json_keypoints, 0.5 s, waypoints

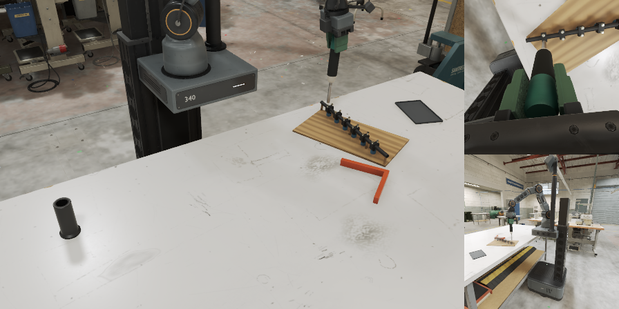R 328 379 253, 2 17 -99, 99 -15 0, 31. Base. Camera 1267 -544 732, -71 42 -57, 51 86 -1
{"arm": {"points": [325.0, 358.7, 371.4, 302.6, 382.9, 253.2, 352.5, 375.1, 253.0]}, "base": [0.0, 0.0, 0.000]}

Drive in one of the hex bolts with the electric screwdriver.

{"arm": {"points": [325.1, 359.4, 368.6, 317.7, 381.0, 250.4, 337.5, 377.9, 250.2]}}
